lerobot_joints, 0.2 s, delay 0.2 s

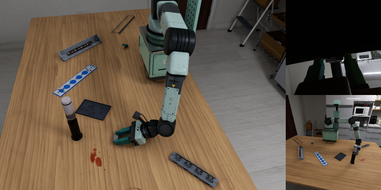R joints -83 80 -8 79 -70 60 -26, 307 423 20, 86 -23 -45, 26 97 -1, 36. Camera 345 1025 859, -17 -70 -70, -98 22 2
{"j1.pos": -82.8, "j2.pos": 79.9, "j3.pos": -8.3, "j4.pos": 79.4, "j5.pos": -69.7, "j6.pos": 60.0, "j7.pos": -25.6, "grip.pos": 39}

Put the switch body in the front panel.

{"j1.pos": -82.9, "j2.pos": 79.5, "j3.pos": -8.4, "j4.pos": 79.7, "j5.pos": -69.7, "j6.pos": 60.1, "j7.pos": -25.6, "grip.pos": 18}
